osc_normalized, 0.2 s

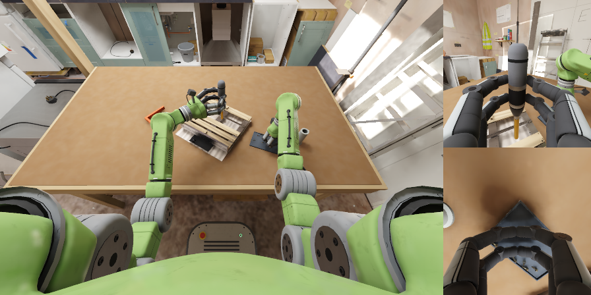R 538 -262 774, -6 -3 -100, -42 91 0, 0, tips 18 -6 129, 18 5 129, -18 7 130, -18 -7 130. L 618 3 1000, 57 -82 0, -82 -57 0, 23, tips 18 20 145, 18 -20 145, -18 -19 146, -18 20 146. Base. Head 0 58. Camera 103 0 1431, 53 0 -85, 0 -100 0

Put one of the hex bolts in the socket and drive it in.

[-0.003, 0.006, 0.035, 0.000, 0.000, 0.000, 1.00, 0.000, 0.006, -0.003, 0.000, 0.000, 0.000, 0.000, 0.000, 0.000, 0.000, 0.000, 0.000, 0.000, 0.000, 0.000, 0.000, 0.000, 0.000, 0.86, 0.000, 0.000, 0.000, 0.000, 0.000, 0.000, 0.000, 0.000, 0.000, 0.000, 0.000, 0.000, 0.000, 0.000, 0.000, 0.000, 0.000]
